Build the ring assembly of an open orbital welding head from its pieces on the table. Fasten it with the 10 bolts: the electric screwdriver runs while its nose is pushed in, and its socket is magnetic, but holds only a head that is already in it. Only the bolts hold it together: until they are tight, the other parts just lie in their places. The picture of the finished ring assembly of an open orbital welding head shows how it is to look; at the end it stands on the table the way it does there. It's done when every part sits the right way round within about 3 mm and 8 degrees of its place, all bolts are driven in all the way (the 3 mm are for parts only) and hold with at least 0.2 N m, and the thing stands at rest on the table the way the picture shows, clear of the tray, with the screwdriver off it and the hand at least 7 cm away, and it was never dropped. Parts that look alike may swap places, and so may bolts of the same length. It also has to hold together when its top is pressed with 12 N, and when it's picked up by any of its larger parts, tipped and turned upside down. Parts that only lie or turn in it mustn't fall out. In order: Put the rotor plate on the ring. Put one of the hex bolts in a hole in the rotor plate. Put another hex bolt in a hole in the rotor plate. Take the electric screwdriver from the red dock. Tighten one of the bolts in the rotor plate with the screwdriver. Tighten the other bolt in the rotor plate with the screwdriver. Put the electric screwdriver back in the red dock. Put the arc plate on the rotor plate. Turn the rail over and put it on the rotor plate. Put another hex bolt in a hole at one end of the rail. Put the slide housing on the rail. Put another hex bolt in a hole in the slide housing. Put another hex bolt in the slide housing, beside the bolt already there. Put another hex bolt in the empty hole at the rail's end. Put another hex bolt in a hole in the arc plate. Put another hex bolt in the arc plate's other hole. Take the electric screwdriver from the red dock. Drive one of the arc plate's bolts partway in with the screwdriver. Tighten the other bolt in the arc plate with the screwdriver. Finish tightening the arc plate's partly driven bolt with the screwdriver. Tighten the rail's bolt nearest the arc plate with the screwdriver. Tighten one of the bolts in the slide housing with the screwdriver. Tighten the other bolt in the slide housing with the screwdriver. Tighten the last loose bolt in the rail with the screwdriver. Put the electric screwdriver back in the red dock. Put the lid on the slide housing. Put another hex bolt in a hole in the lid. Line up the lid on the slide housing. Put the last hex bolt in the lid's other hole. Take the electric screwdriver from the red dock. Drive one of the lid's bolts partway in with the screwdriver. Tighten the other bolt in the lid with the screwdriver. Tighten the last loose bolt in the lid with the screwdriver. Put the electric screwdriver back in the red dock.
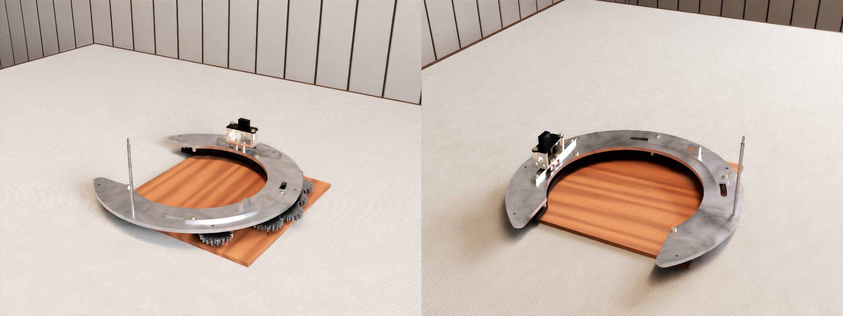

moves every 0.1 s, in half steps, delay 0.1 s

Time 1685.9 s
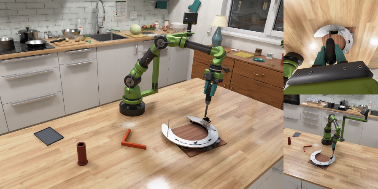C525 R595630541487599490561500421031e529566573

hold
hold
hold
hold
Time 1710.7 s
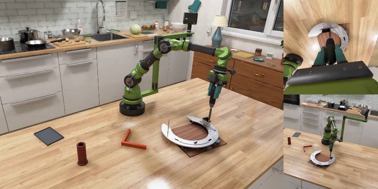C525 R597628530487599492554500416031e534571568

R500502500
hold
R500500500
hold
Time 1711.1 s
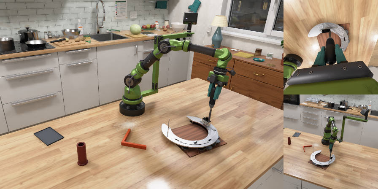C525 R597629530487599492554500416031e534571568

R502498498
hold
hold
R502498500
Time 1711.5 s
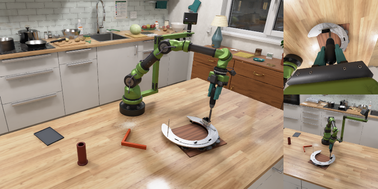C525 R597629530487599492554500416031e534571567

hold
hold
hold
Re507500517
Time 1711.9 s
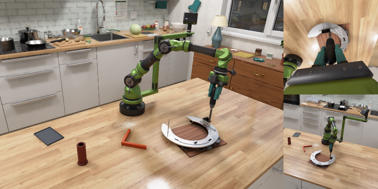C525 R598629530487599492554500416031e534572567

hold
R500500500
R498506500
R498510500
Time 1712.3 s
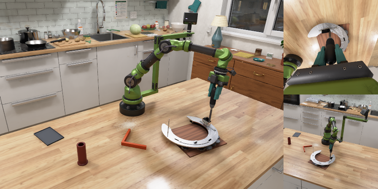C525 R597630530487599492554500416031e535572569

R500514500
R500514500
hold
hold
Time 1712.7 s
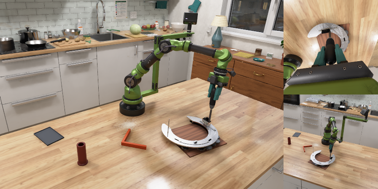C525 R597631530487599492554500416031e535571569

R500510500
R500512500
hold
hold
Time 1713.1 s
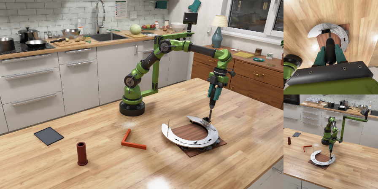C525 R597631530487599492554500416031e535571569

hold
R500512500
hold
hold
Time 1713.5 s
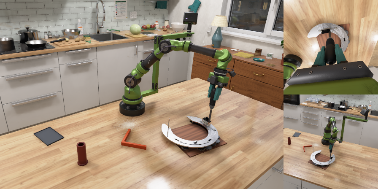C525 R597631530487599492554500416031e535571569

R500512500
hold
hold
hold
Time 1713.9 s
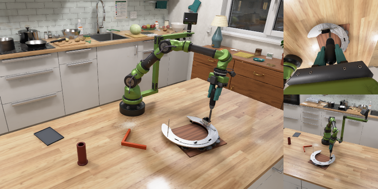C525 R597631530487599492554500416031e535571569

hold
hold
hold
hold
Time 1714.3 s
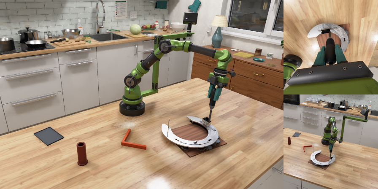C525 R597631530487599492554500416031e535571569

Re507502513
hold
R500512500
hold
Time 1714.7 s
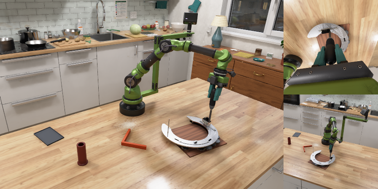C525 R597631530487599492554500416031e536572571

hold
R500512500
hold
R500514500
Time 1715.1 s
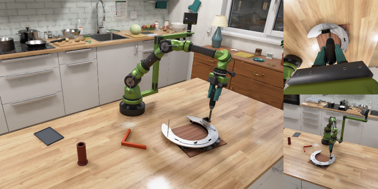C525 R597631530487599492554500416031e536572571

hold
hold
hold
hold
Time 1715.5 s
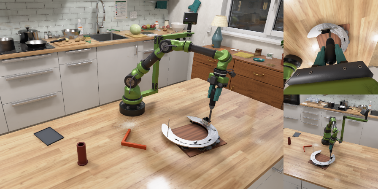C525 R597632530487599491554500416031e536572571

hold
hold
hold
hold
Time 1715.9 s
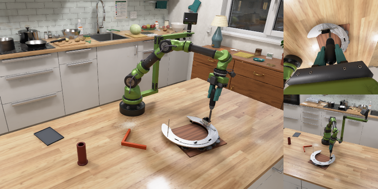C525 R597632530487599491554500416031e536572571

hold
hold
hold
R498512500
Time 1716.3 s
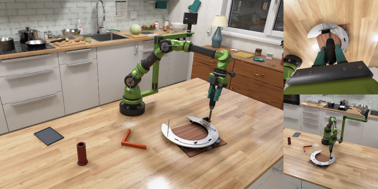C525 R597632530487599491554500416031e536572571

hold
R500512500
hold
hold
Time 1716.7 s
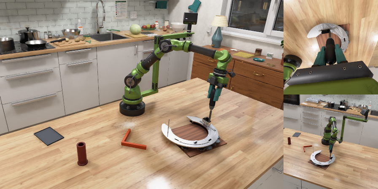C525 R597632530487599491554500416031e536571571

Re505502508
hold
hold
hold
